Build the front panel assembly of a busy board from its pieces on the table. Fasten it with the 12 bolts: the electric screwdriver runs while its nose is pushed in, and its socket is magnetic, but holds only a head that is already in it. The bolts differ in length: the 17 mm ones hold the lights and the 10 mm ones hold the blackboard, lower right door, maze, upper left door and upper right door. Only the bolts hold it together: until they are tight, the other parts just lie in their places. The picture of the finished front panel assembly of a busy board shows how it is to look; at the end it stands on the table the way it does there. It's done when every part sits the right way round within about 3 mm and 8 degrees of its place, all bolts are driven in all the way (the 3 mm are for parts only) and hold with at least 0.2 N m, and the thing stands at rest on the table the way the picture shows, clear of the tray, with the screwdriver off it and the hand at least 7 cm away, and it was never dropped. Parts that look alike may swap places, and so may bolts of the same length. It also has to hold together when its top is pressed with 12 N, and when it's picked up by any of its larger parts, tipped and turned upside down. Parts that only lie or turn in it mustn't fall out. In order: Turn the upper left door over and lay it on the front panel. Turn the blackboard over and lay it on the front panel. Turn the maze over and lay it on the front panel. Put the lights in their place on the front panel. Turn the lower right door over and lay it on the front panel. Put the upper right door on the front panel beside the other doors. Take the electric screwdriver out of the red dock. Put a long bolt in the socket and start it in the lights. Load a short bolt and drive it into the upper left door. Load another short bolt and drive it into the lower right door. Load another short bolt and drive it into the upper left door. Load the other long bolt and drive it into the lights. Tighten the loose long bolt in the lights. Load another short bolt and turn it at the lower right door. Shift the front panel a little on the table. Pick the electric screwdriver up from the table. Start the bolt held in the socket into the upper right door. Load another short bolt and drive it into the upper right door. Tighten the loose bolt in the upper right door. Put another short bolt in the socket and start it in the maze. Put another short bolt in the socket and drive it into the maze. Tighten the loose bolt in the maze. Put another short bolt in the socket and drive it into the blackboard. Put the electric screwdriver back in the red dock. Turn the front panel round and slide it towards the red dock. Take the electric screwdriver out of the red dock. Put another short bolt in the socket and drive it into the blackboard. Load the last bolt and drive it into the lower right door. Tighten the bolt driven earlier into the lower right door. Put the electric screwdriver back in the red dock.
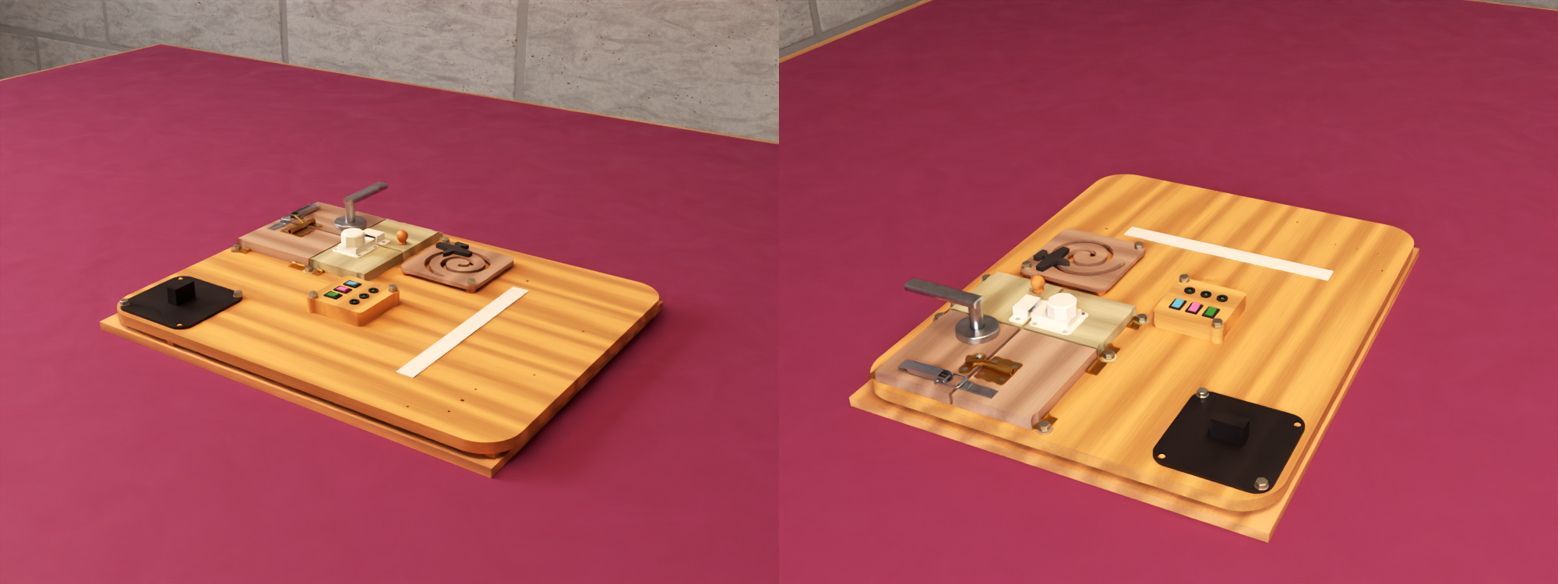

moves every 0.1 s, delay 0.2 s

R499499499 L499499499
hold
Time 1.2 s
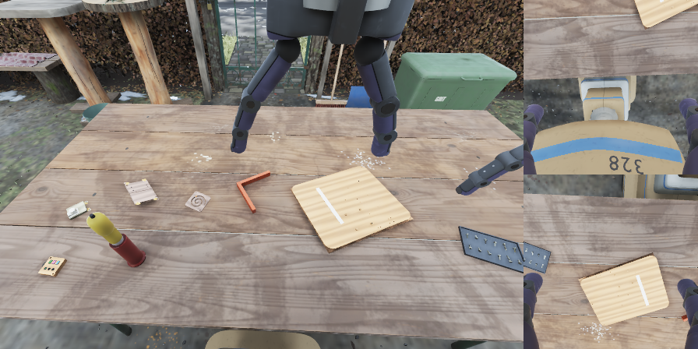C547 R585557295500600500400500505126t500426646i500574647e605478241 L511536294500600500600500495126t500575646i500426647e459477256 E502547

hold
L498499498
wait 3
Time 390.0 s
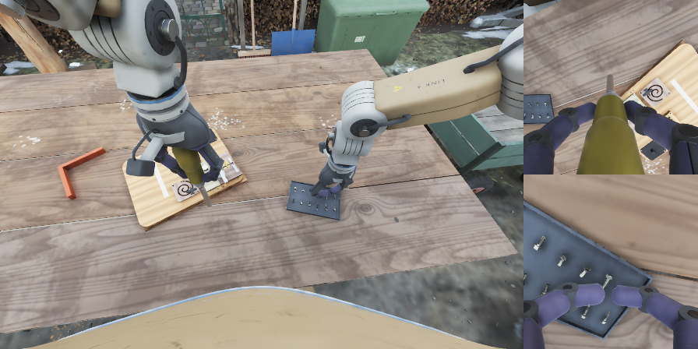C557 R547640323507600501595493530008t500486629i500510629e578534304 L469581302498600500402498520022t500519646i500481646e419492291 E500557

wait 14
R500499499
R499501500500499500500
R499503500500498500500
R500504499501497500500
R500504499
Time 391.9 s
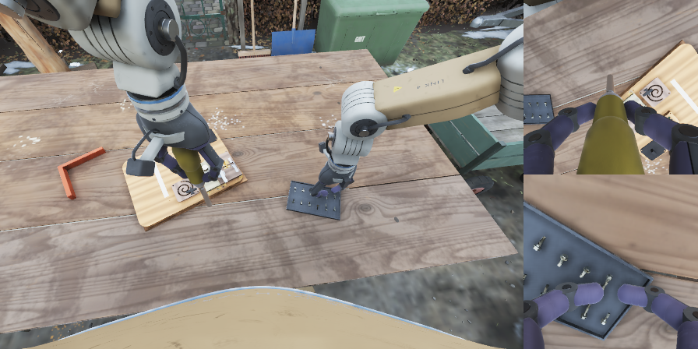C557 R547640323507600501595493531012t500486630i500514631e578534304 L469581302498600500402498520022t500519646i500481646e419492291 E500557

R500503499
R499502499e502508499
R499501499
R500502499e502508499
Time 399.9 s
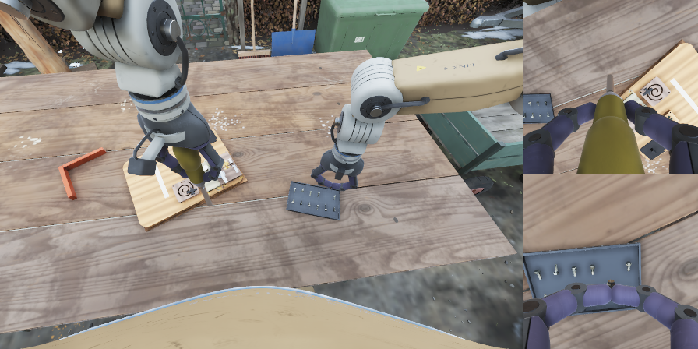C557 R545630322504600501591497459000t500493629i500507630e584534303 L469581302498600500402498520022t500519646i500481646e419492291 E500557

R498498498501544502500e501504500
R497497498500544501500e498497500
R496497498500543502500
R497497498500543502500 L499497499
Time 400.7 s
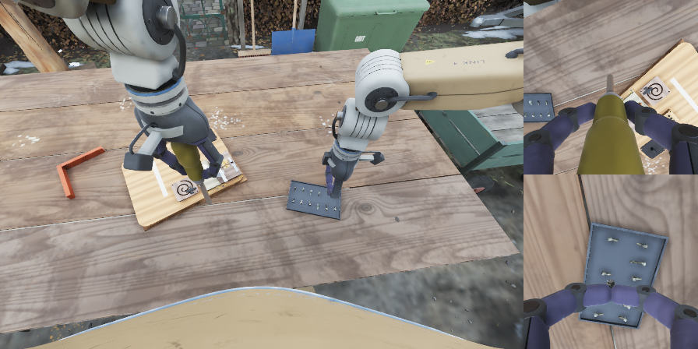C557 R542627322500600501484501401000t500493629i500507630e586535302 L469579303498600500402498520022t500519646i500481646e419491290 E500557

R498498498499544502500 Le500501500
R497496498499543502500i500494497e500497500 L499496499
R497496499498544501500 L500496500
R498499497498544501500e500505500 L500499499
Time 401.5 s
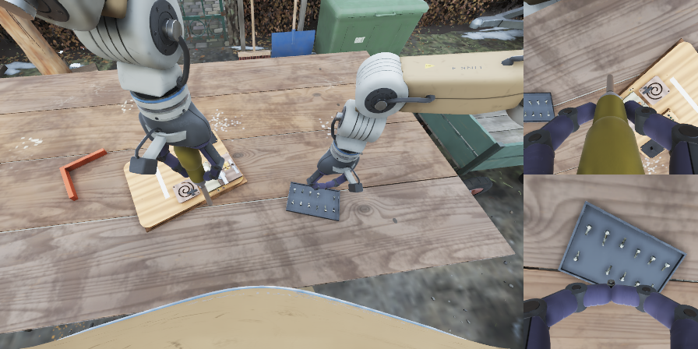C557 R540628322496600499401496489000t500493629i500507630e587537302 L469580303498600500402498520022t500519646i500481646e420492291 E500557

R498497498497543500500e498498500
R498498498497543500500 L500498499
R497497499497543501500e500502500 L499498499
R497498498496542501500 L499498499
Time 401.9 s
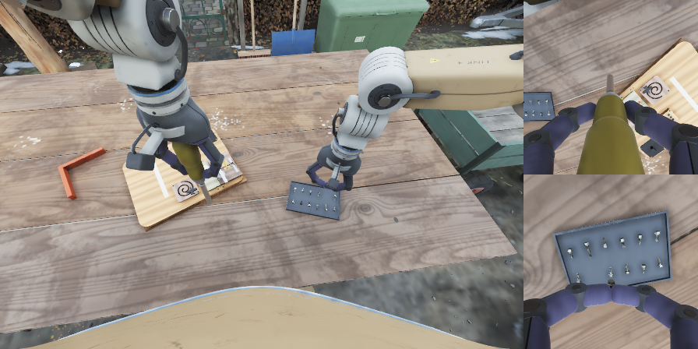C557 R540627322495600498414497551000t500493629i500507630e588537302 L469580303498600500402498520022t500519646i500481646e419492291 E500557

R495497498496540502500
R492498496496533503500
R489497494496524505500 L500497499
R486496493497516508500 L500497499
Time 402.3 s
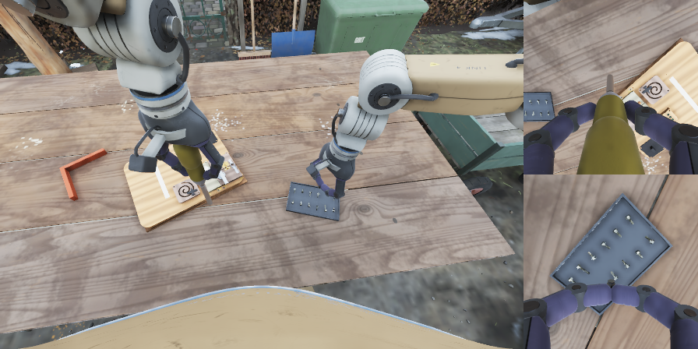C557 R538628321491600496458500591000t500493629i500507630e589539302 L469581303498600500402498520022t500519646i500481646e420492291 E500557

R483496492498510510500 L500497499
R481496492498507511500
R481497492498507512500 L500497499
R481497492498506512500
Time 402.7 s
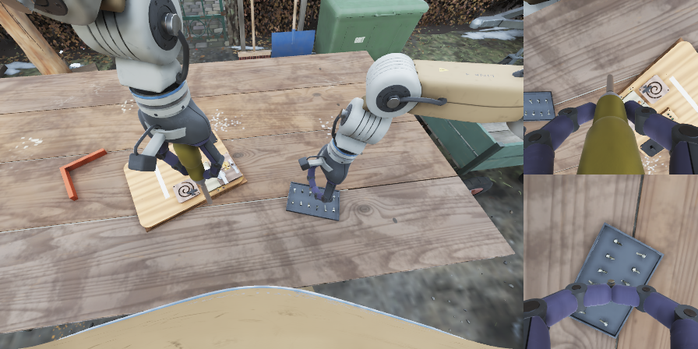C557 R532627319480598495478500598000t500493629i500507630e592543300 L469580303498600500402498520022t500519646i500481646e420492291 E500557

R482496492498506511500
R483496492498506511500 L500498499
R484497492499505511500
R484497492500505512500 L499497499
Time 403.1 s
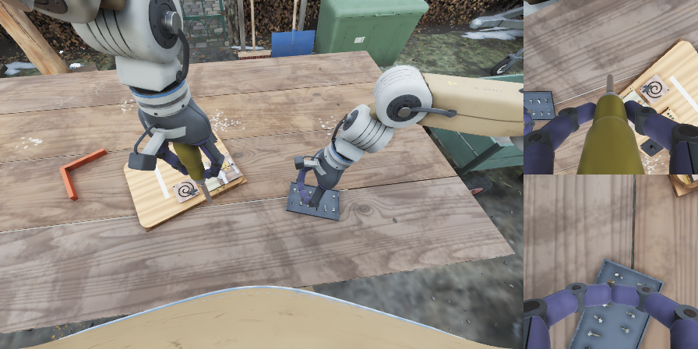C557 R522626316462592495489500599000t500493629i500507630e596548298 L469580304498600500402498520022t500519646i500481646e420492291 E500557

R483497493500505512500
R484498492499505511500 L500497499
R484498492499505511500 L500498500
R484497493500505512500 L500498500500501500500
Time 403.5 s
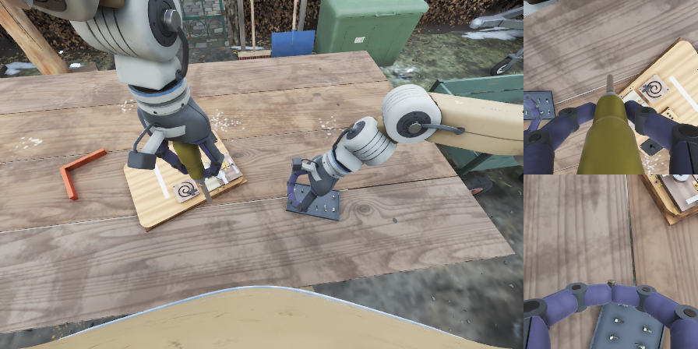C557 R515625313447585498496500600000t500493629i500507630e601554294 L469580304498600500402498520022t500519646i500481646e419492291 E500557

R484497493501504512500 L499498499
R485498492501504512500 L499497498
R486498492501504512500
R486498492501504512500 L500497499
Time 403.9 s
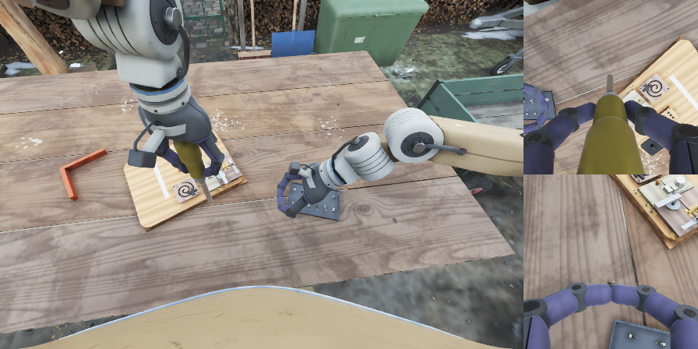C557 R508624310433575502503500600000t500494629i500507630e604561290 L469580304498600499402498521022t500519646i500481646e420492291 E500557

R486498494501504511500
R486498494501503511500e504516491
R486498493501503512500 L499498499
R487498493501503512500 L499497500
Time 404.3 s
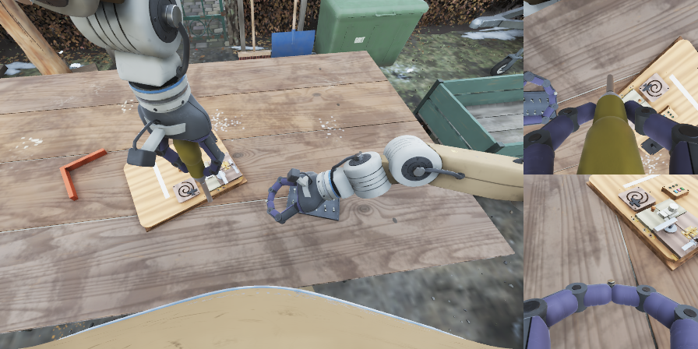C557 R501623308422562507509500600000t500494629i500507630e607568284 L469579304498600500402498521022t500519646i500481646e420492291 E500557

R488498494502503511500
R489499495502503511500
R489499495502503511500 L499498499
R489499495502502511500
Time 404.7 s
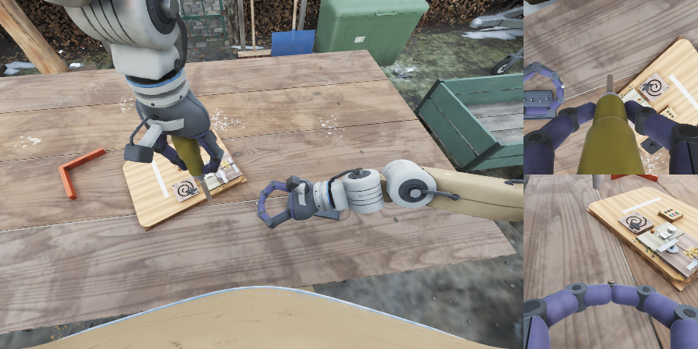C557 R495622306413548512513500599000t500494629i500507630e608574279 L469578304498600500402498521022t500519646i500481646e420491290 E500557

R489499494502502512500 L500497499
R490499495502502512500 L503497499
R491499495502502511500 L506498499
R493499496502502511500 L510499499
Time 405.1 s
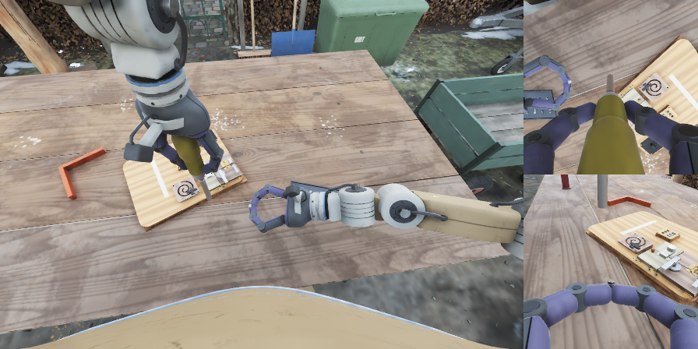C557 R491621304408535515516500599000t500494629i500507630e607581274 L469577305498600499402498521022t500519646i500481646e420491290 E500557

R494499496502501511500 L515500499
R494499496502501511500 L518501499
R494499497502501510500 L519501499
R493499497502501510500 L519502498
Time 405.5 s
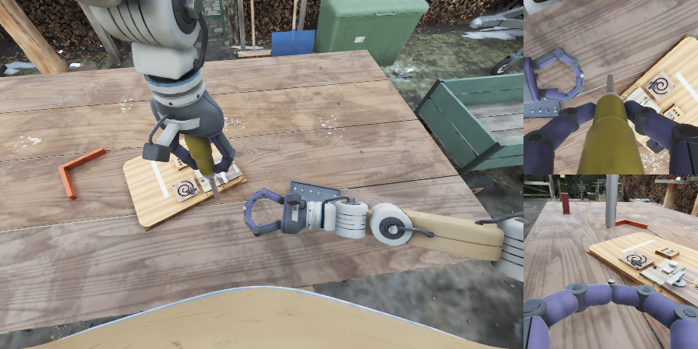C557 R488621303403519518518500598000t500494629i500507630e604587269 L474578305498600499402498521022t500519646i500481646e424491291 E500557

R494499498502501509500e490507497 L516504498
R496499498502501506500 L513505499
R497499498501500504500 L511506499
L507505499
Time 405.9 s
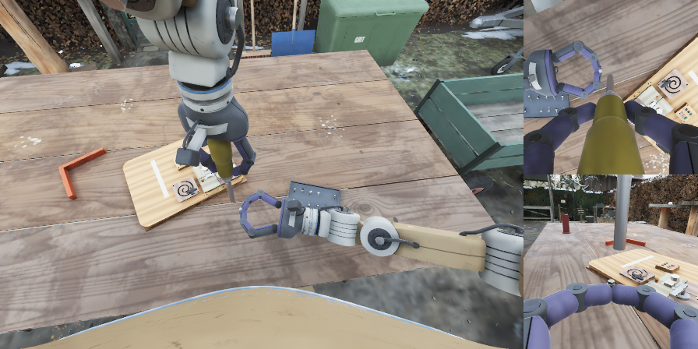C557 R485621302402503519519499598000t500494629i500507630e600592266 L482580305498600499402498521022t500519646i500481646e432493292 E500557

L504503499
L501501499
Rt500502498i500497498
Ri500497499
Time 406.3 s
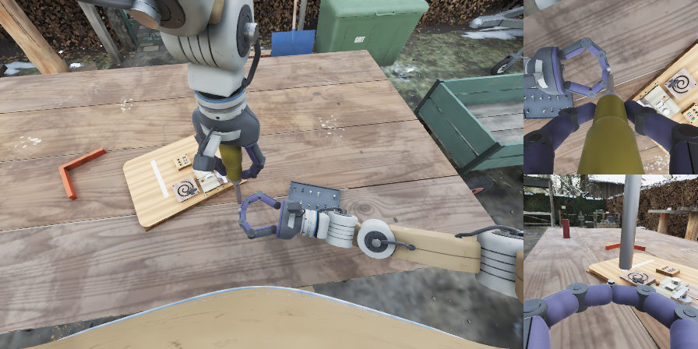C557 R484621302402501519519500598000t500494629i500506630e599593265 L485583305498600499402498521022t500519646i500481646e436495293 E500557

hold
hold
hold
hold
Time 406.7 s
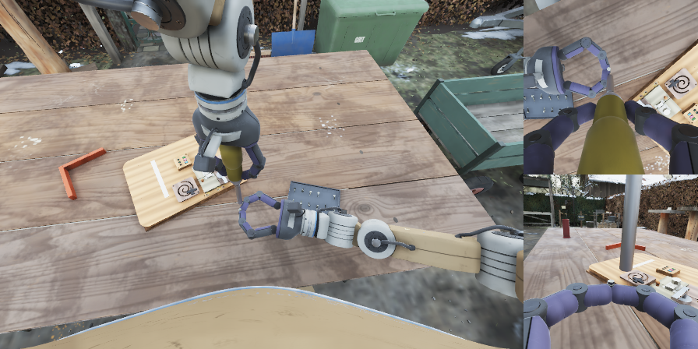C557 R485621302402501519519500598000t500494629i500506630e599593265 L486583305498600500402498521022t500519646i500481646e436495293 E500557

hold
hold
hold
hold
hold
Ri500497498 Li500544471
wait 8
Rt500503499
Lt500470486
hold
Ri500496498
Lt500470485
hold
hold
hold
hold
hold
hold
L500499498500498500500
L500502496500492500500
L500504494500486500500
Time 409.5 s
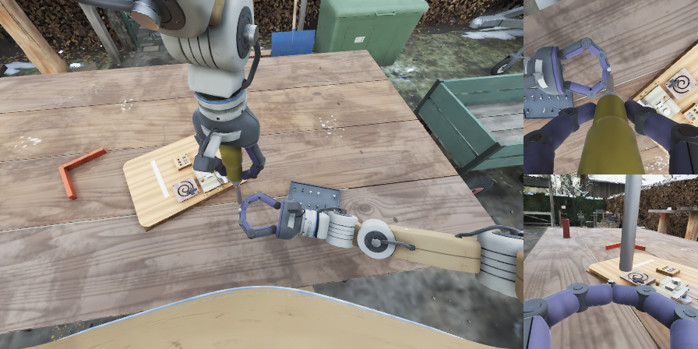C557 R485621302402501519519500598000t500495629i500507630e599593265 L486583305498600500402498520022t500519646i500481646e436495293 E500557

L499503493500484500500
Rt500502499 L499501494500484500500e500501501
L499500495500483500500
R499498499 L499499496500484500500
